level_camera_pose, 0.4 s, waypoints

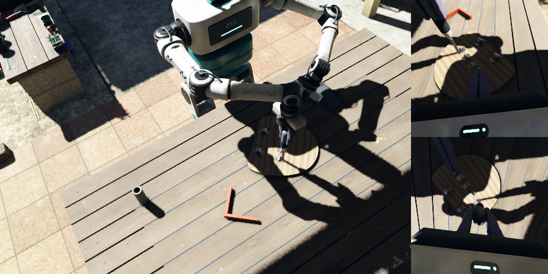R 183 1113 753, 0 100 1, 51 1 -86, 31. L 224 1213 909, -49 75 -44, -68 -1 73, 2. Base. Camera 1287, -10 81 57, 99 12 0
R546778438500600501551501414031 L556803477451575456432499573002 B500500500

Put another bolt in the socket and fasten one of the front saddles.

R546779438500600501551501414022 L541808462424546454448500585000
